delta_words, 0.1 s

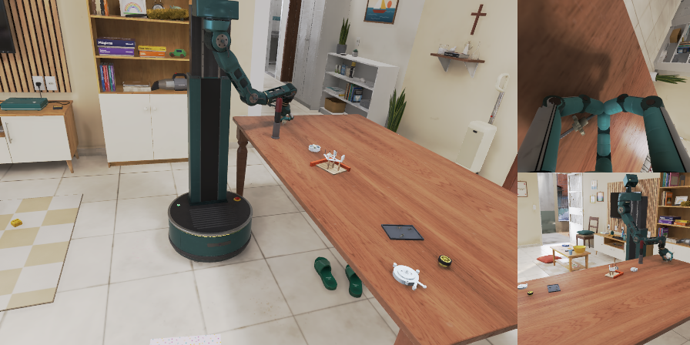R 216 602 2039, 25 74 62, 78 -54 33, 1, tips 0 -9 134, 7 4 135, -9 5 135. Base. Camera 627, 3 44 90, 100 -8 0

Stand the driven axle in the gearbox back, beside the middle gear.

R left 15 up 2 away 6 tipaway 2 ccw 15 tipright 6 close 1t500504498i495497496m506497496 B500500500
